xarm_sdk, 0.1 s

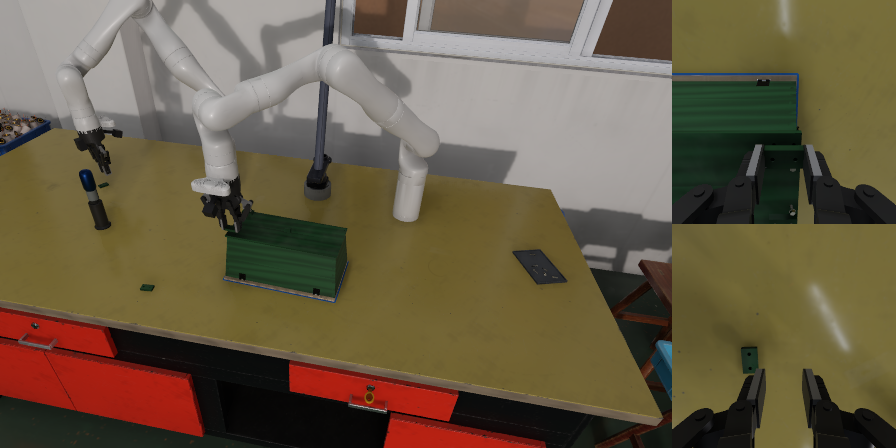R 153 -738 88, 0 8 -100, 53 84 7, 30. L 480 -133 176, -7 0 -100, -6 -100 1, 31. Camera 1310 262 809, -81 -11 -58, -17 98 5
right.set_servo_cartesian([152.7, -737.8, 88.4, 176.1, -2.6, 148.0])
right.set_gripper_position(298)
left.set_servo_cartesian([480.0, -132.6, 176.3, 179.7, 4.2, -3.2])
left.set_gripper_position(304)

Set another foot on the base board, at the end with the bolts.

right.set_servo_cartesian([140.5, -766.9, 69.7, 179.7, -0.3, 149.7])
left.set_servo_cartesian([480.0, -132.5, 176.2, 179.6, 4.3, -3.1])
left.set_gripper_position(2)
